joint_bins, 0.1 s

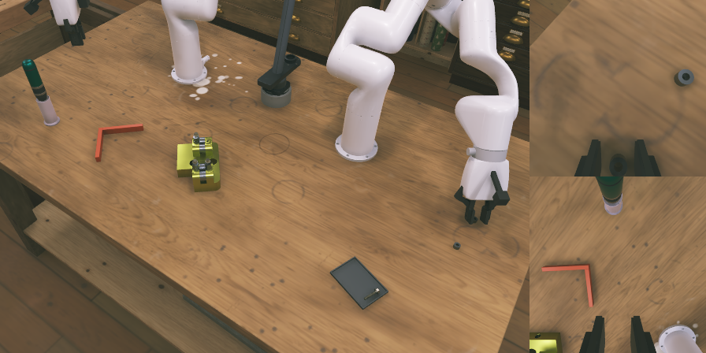R joints 20 -29 -25 131 -13 76 49, 399 -400 289, -1 0 -100, -75 -66 1, 23. L joints 1 -54 -106 151 -82 26 -2, 133 708 31, 35 24 -90, 57 -82 0, 30. Camera 1063 694 947, -57 -39 -72, -57 82 1

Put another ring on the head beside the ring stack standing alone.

128 128 128 128 128 128 128 67 128 128 128 128 128 128 128 22
